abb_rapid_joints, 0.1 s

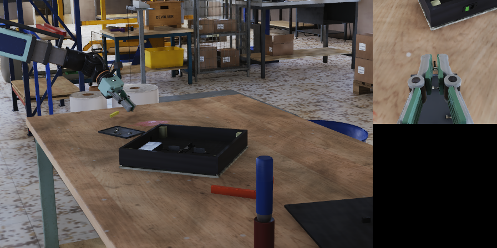R joints 5 71 39 39 -60 -52 -93, 642 -212 108, 38 -72 -58, -88 -47 0, 6. Torso joints 685. Base. Camera 25 -2271 583, 36 90 -25, 92 -38 -2
MoveAbsJ [5.3,71.1,38.7,38.6,-59.5,-52.4,-92.7], vmax, fine, tool0;
g_MoveTo 6.0;
Set_torso [685.0];
Set_base [0.0,0.0,0.0];

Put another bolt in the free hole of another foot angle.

MoveAbsJ [5.7,73.9,53.7,53.5,-54.6,-62.6,-91.1], vmax, fine, tool0;
g_MoveTo 0.3;
